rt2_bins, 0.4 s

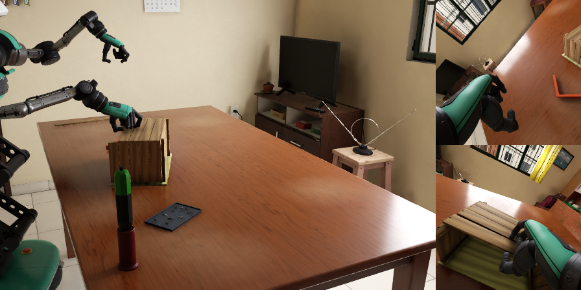R 607 -175 148, 21 26 -94, 98 -5 20, 20, tips 17 23 106, 17 71 107, 6 45 63, -10 43 56, -22 42 51. L 519 302 327, 0 0 -100, -100 1 0, 26, tips 16 -18 106, 16 -75 107, 6 -44 74, -10 -40 66, -21 -39 59. Base. Camera 765 -1743 582, 10 95 -30, 99 -10 0

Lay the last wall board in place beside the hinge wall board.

0 130 128 129 128 128 128 202 128 128 128 128 128 128 128 128 133 128 127 131 127 127 130 128 128 128 128 128 128 186 128 128 128 128 128 128 128 128 128 128 128 128 128 128 128 128 128 128
